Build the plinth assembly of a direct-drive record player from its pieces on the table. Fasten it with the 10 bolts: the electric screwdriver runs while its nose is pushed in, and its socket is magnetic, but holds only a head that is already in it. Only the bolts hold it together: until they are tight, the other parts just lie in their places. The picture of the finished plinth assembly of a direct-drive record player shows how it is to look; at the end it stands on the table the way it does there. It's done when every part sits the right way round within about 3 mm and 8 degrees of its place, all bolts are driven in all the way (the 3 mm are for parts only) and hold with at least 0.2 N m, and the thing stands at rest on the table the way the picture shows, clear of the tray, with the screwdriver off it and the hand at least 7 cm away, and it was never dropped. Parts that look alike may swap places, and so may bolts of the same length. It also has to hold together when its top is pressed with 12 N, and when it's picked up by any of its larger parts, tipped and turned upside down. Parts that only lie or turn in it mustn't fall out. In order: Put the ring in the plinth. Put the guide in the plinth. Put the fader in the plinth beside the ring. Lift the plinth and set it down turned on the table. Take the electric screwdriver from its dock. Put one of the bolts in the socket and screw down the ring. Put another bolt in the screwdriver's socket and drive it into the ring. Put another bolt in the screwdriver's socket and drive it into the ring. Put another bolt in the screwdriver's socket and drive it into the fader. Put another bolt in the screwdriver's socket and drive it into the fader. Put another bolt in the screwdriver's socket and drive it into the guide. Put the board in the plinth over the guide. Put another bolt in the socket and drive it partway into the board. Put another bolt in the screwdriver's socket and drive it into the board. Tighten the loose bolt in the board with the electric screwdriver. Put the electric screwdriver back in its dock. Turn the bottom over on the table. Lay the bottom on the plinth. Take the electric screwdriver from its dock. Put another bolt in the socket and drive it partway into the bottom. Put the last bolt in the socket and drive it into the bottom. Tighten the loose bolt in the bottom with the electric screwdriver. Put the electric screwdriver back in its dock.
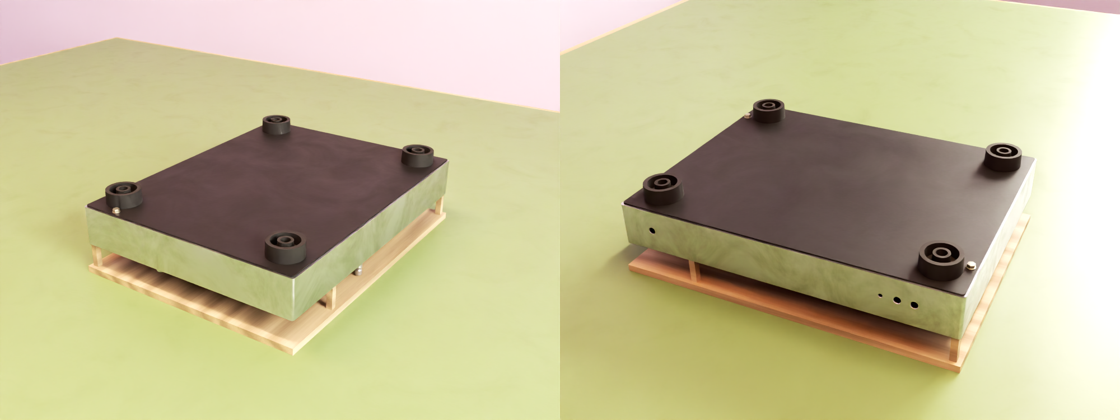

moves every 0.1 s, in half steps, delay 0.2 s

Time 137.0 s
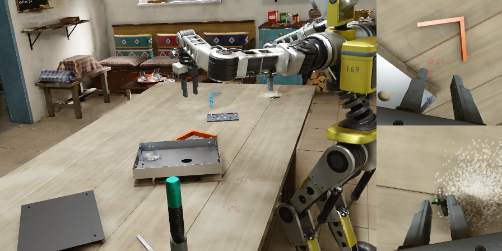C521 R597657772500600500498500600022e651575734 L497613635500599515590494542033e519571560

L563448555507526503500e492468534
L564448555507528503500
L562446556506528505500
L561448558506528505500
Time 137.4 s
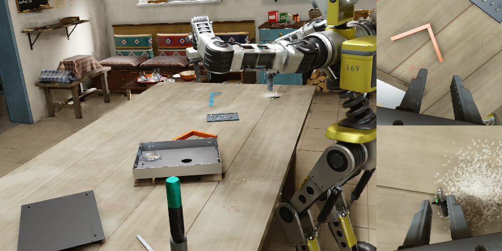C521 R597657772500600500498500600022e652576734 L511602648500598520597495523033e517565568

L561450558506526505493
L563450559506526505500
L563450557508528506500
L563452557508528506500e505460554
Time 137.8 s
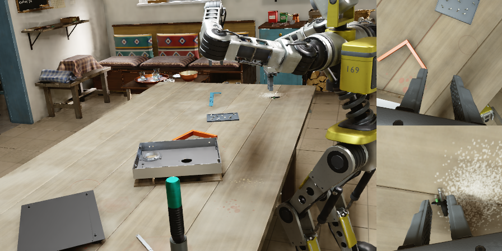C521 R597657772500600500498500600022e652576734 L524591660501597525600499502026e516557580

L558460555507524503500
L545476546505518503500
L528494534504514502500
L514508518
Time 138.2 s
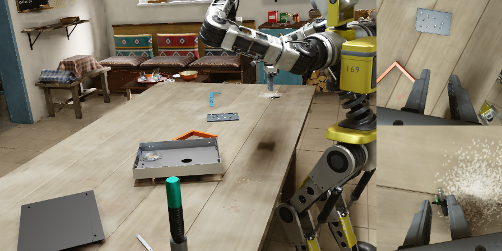C521 R597657772500600500498500600022e652576734 L537581672502596529599503483026e517550591

L502514505502502501500
hold
hold
hold
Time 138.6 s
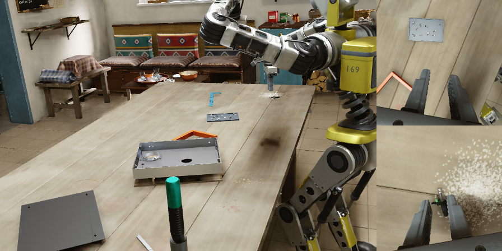C521 R597657772500600500498500600022e652576734 L540582675502595530598504478026e517550593

hold
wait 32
R500510500
R500524500
R500536500
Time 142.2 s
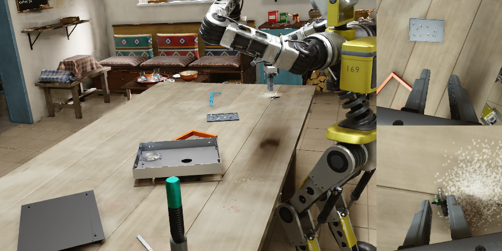C521 R597658772500600500498500600022e651576734 L540583675502595531598505478026e517550592

R500540500
R500534500
R500526500
R500516500
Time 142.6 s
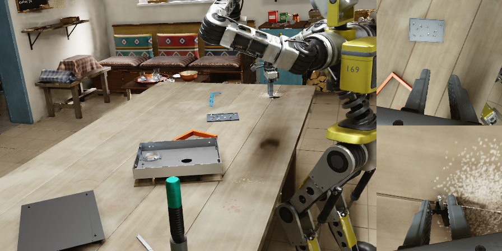C521 R597665772500600500498500600022e650580733 L540583675502595531598505478026e517550592

R500508500
R500504500
R500506500
hold
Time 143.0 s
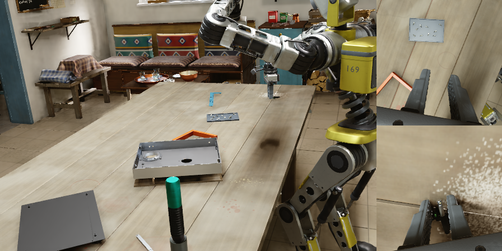C521 R597668772500600500498500600022e649583733 L540583675502595531598505478026e517550592

hold
R500500500500500500478
hold
hold
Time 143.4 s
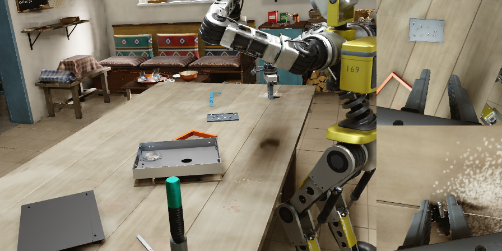C521 R597668772500600500498500600022e649583733 L540583675502595531598505478026e517550592

hold
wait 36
R500498500
R500484500
R499464497
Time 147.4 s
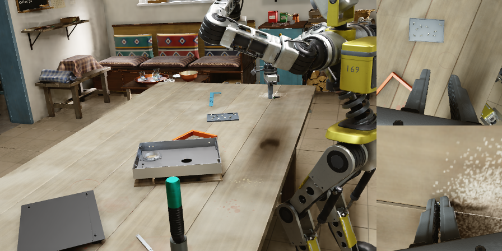C521 R597668772500600500498500600005e649583733 L540583675502595531598505478026e517550592

R494450486496506500500
R483446470489516499500
R473452454482524500500
R468462447479530501500
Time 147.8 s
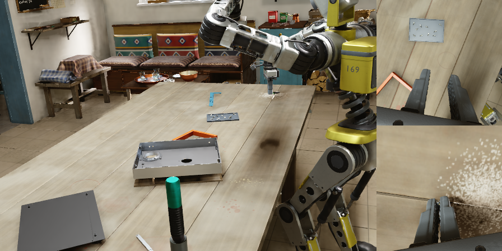C521 R595659769500600496504504600005e650577733 L540583675502595531598505478026e517550592

R466468441478532500500
R466468441478530500500e487482494
R464464441479530499500
R463462442479532499500
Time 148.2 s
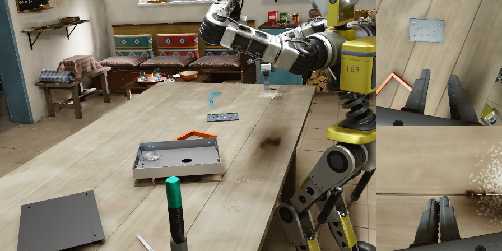C521 R588652758497598483524517596005e649575733 L540583675502595531598505478026e517550592

R463462442479532497500
R464462441478530496500
R465462439476528495500
R467462440477528493500
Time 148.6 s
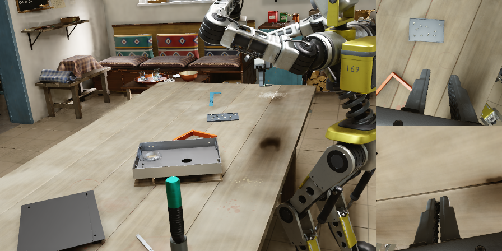C521 R579642744493594467548533582005e646571731 L540583675502595531598505478026e517550592

R468462442477528493500
R466462441476528491500
R466464441476528491500
R466466441476528491500
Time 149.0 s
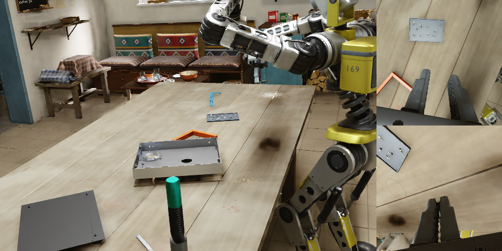C521 R572634731489587452566542562005e643570730 L540583675502595531598505478026e517550592

R466464441475526488500
R466464441475524488500
R465464443476524486500
R467462444476524486500
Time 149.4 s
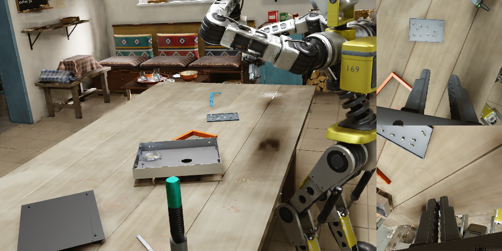C521 R564626718486578439580545540005e639569728 L540583675502595531598505479026e517550592

R464462445474524485500
R462464444474522485500e476496486
R463464442473522483500
R465460443474520481500
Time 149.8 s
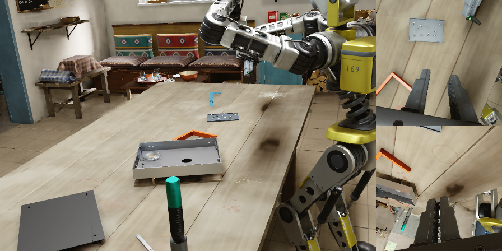C521 R557618706482567428590541516005e635569726 L540583675502595531598505478026e517550592

R465462443474520481500
R464464445474518481500
R465464443474518481500
R465464443474518481500
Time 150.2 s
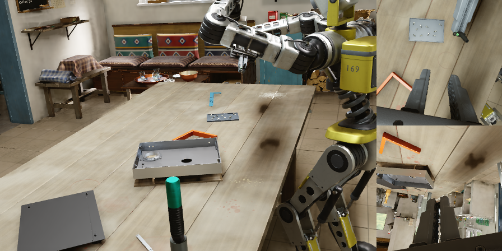C521 R549610694480555419596528495005e630569723 L540583675502595531598505478026e517550592

R466464446474516481500
R469466449474514481500
R478476463480512486500
R486486478488508492500
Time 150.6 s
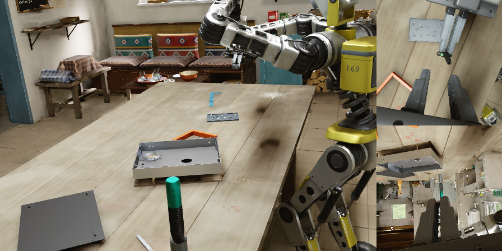C521 R542603683477543413597513481005e626570720 L540583675502595531598505479026e517550592

R494492490
R497498496498500499500
hold
hold
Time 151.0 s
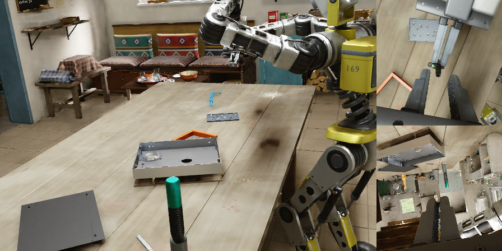C521 R539600679475538411597506476005e624570719 L540583675502595531598505478026e517550592

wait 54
L501506503
L500518504497500501500
L499528506496500503500
L500534509
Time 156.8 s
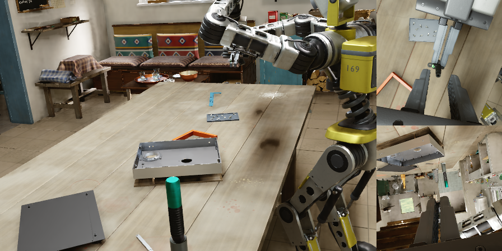C521 R539600679476537411597506476005e624570719 L540583675502595531598505479026e517550593

L500532509
L501524507
L502516505
L500510504
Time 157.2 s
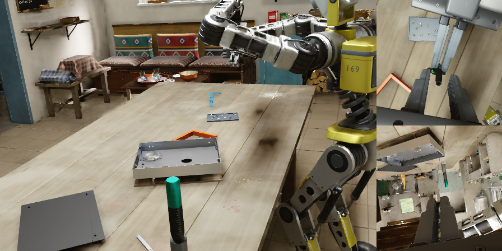C521 R539600679476537411597506476005e624570719 L540590677501596529598505478026e516552594

L501506503
L501504503
hold
hold
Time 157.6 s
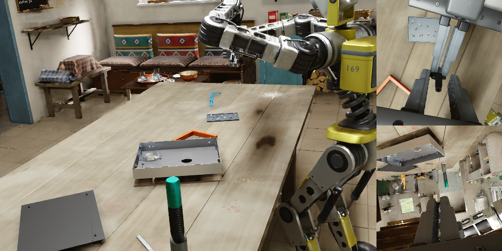C521 R539600679476537411597506476005e624570719 L540592678501596529597505478026e516553595

L500500500500500500474
hold
hold
hold
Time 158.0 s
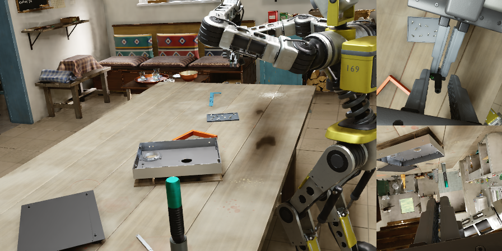C521 R539600679476537411597506476005e624570719 L540592678501596529597505478009e516553595

hold
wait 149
R500500500500500500517
hold
hold
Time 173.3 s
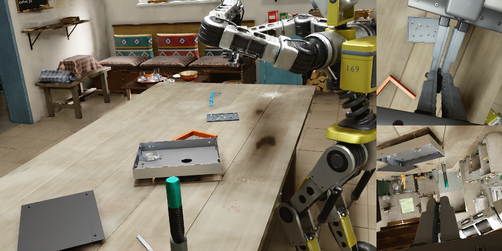C521 R539600679476537411597506476010e624570719 L540592678501596529598506478008e516553595

hold
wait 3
R503496508 L494504490
R505492518 L487508476
R508488530 L468506465
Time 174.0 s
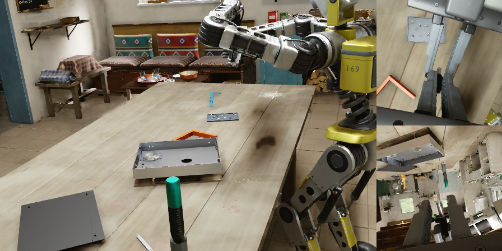C521 R540600680476537411597506476022e624570719 L540593678501596529597505478008e516553594

R509484536 L447502459e497514450
R509484536 L437500461
R508488528 L439498466
R505494518 L454498476
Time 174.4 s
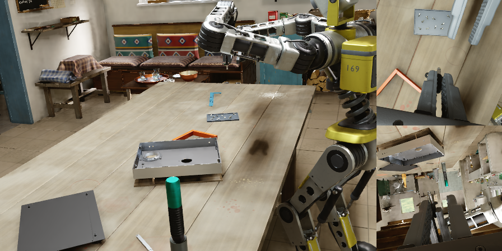C521 R541597686475537411597506476022e625570719 L531594671501596530597505478008e515556587

L474498485
L488500492
hold
hold
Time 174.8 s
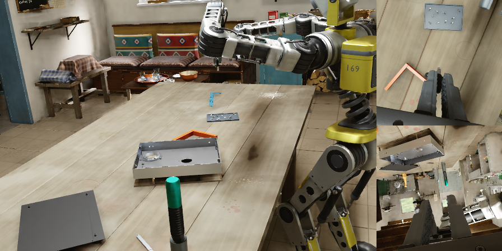C521 R542596689475537411597506476022e625569720 L523593666501596530598505478008e515559581

hold
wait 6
R502500501 B494500497
R505500504500502500500 L502500505500502500500 B484500493
R509498509500504500500 L506498510500504500500 B473500488
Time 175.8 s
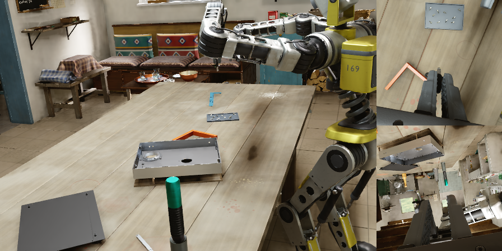C521 R542596689476537411597506476022e625569719 L523593666501596529597505478008e515559580

R513498511500504500500 L511496514499504502500 B463501483
R514500513500504500500 L510498516500504500500 B453501479
R512498512502504501500 L509500513502504501500 B446501475
R513496511502504501500 L510498511502504501500 B440501473
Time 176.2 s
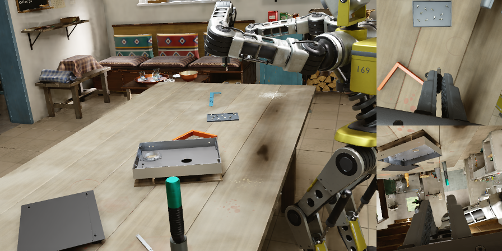C521 R558597684469537413595505468022e644569710 L536593662504596528595505470008e523558577

R509498509 L508498511 B436502471
R506500505500502500500 L505500509 B434502470
R504500502 L503500504500502500500 B434502470
L501500503 B437502471
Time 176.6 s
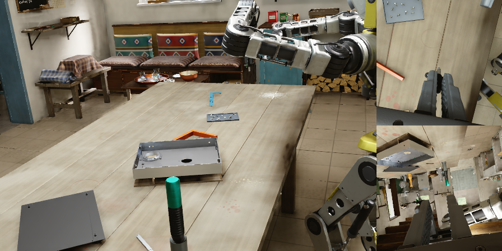C521 R582596670459538417591506458022e671568688 L559593651506596528592506461008e536557568

L500500500500500500500 B441502473
R496502498 L495500497 B446501475
R493502497500498500500 L494500495500498500500 B453501479
R490500493 L493500492500496500500 B462500483
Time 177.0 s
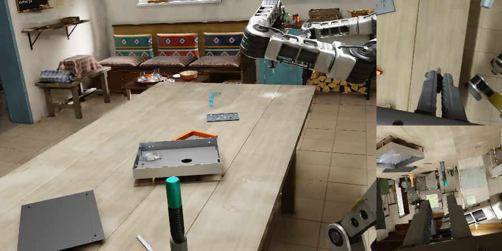C521 R602596653452538421587506451022e693568664 L577593636509596528588506453008e548557555

R486500493498496499500 L489502490 B473500487
R486502493498496499500 L487502489500496500500 B484500492
R484502492500496500500 L486502489500496500500 B494500498
R481502489500494500500 L484502483498494499500 B499500507
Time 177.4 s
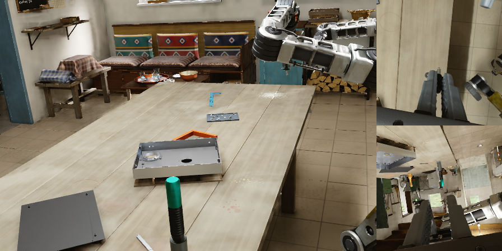C521 R610596642451537421586506449022e699569650 L584593626509596528587506451008e553558546

R477502482500492500500 L480500477498494499500 B499500518
R472500475500492500500 L477500469500492500500 B498500530
R468498469500490500500 L476500462502490501500 B497500541
R468500469500490500500 L476500462500490500500 B496500552
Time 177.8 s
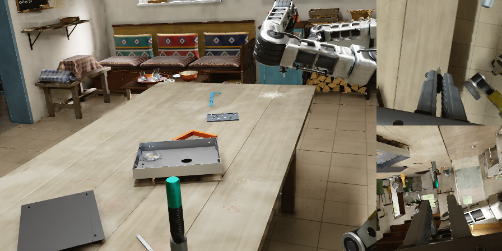C521 R602596637457537418590506456022e692570648 L578593618507596528591506458008e552559539

R472500471500490500500 L478500463498490499500 B495500560
R476498471500492500500 L483498465500492500500 B495500567
R482500473500494500500 L490500471500494500500 B495500572
R488500479500494500500 L493500477500494500500 B495499576
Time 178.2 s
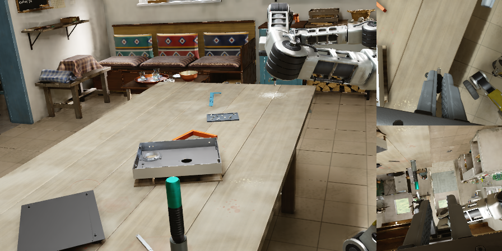C521 R584596614478537410598506479022e667572640 L565593590500596529598506481008e556562511

R492500485 L495500482500496500500 B495499577
R495500491500498500500 L499500488500498500500 B495500576
B495500574
R501502503 L500500504 B495500570
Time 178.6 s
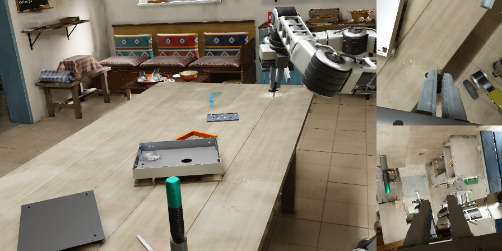C521 R570596581506537407599506508022e638575619 L559593552492596528599506510008e575565470

R503500512502504501500 L500498513500502500500 B496500563
R503500521502506501500 L500500522500504500500 B497500554
R504500529500506500500 L499500530500506500500 B497499545
R504500533498508499500 L497500534498508499500e486482524 B498500535
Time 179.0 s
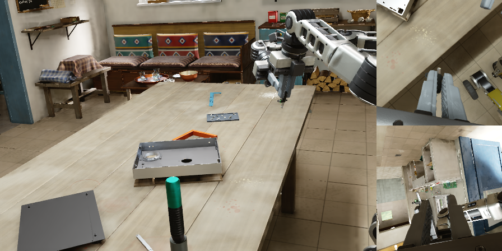C521 R567596559522538410596506526022e627574613 L561593529487596526596506528008e592564451

R506498538500510500500e517482557 L496500536500510500500 B498500524
R505500540500510500500 L493500541500510500500 B499500511
R504498542500510500500 L494498544500510500500
R504498538500508500500 L496498540500508500500
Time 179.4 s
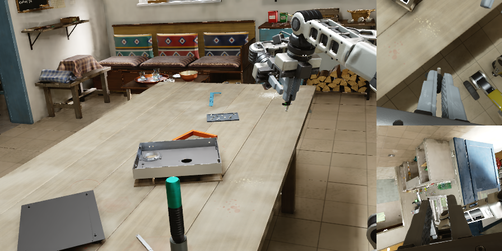C521 R567596557523538410596505527022e626570621 L562593527487596526596505529008e596561450

R504500524500506500500 L497502525500506500500
R502502510 L500500509
R501500503 L501500503
hold
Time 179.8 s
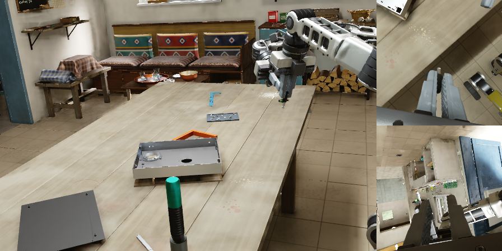C521 R568596563518538409597506522022e629569628 L561593534488596526597505524008e593559454

hold
R500500500 L500500500
L499500502
hold
L501500498
L501500498
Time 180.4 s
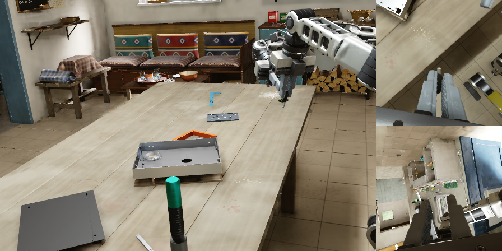C521 R568596563518538409597506522022e629569627 L561593534488596526597505524008e593559454

hold
hold
B506500499
B516500499
R498502504 L496502503 B527500498
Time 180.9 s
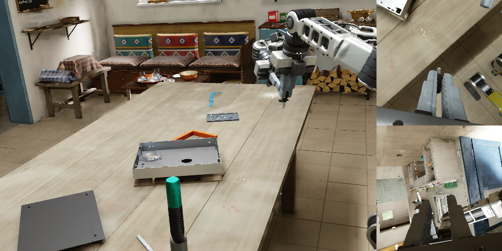C521 R568596563518538409597506522022e629569627 L561593534488596526597505524008e593559454

R497502505 L496502505 B538500497
R497500505500502500500 L497502505500502500500 B547500496
R497500505 L497502505 B554500495
B560500494
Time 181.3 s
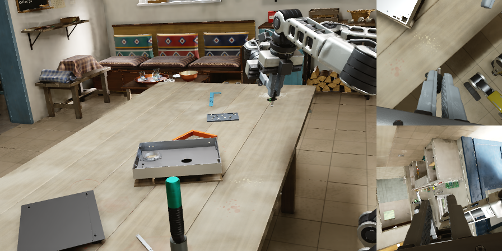C521 R556596570518538409598506521022e615569635 L549593540488596527597506523008e577559462

R501500503 L501500503 B564499494
B566499495
B566500495
B564500494
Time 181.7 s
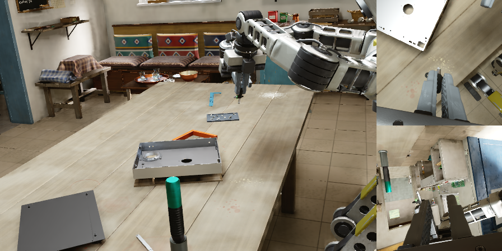C521 R536596582516538409598506519022e598569645 L528593553489596527598506521008e557559472

L498500499 B560500494
R500500500 B554500495
R501500498 B546500496
L502500496 B537499497
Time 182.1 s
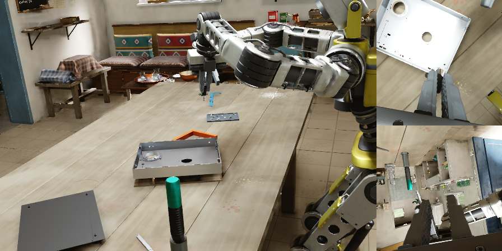C521 R511596597514538409598506517022e575569659 L503593567489596527598506520008e531559486

R502498496 L504498495 B528500498
R502498496 L504498495 B517500499
R501498494500498500500 L501498494500498500500
R503498495
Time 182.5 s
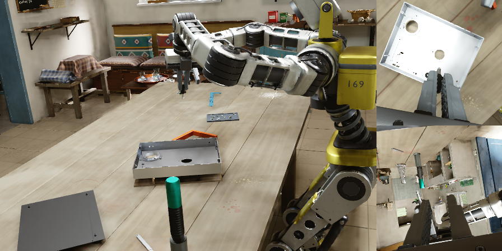C521 R495596606513538408598506516022e559569667 L487593577489596527598506518008e513559495

R502498496 L502498496
hold
hold
hold
